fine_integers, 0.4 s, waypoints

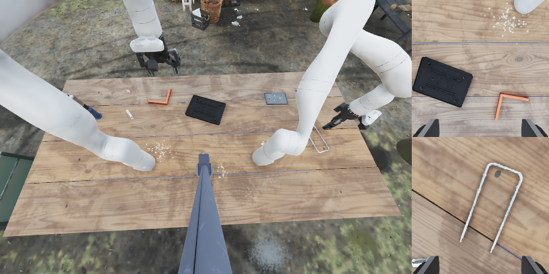R 205 -694 134, 2 -2 -100, -55 83 -2, 85. L 347 145 383, 0 0 -100, 0 100 0, 85. Camera -104 -3 800, 36 -2 -93, -5 -100 0
20506,-69404,13413,-9020,29988,-362,8531,34664,14519,38255,15,31404,-32,8540

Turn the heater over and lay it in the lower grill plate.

15421,-70616,5586,-3796,31226,-97,8530,34669,14514,38257,14,31413,-8,8539
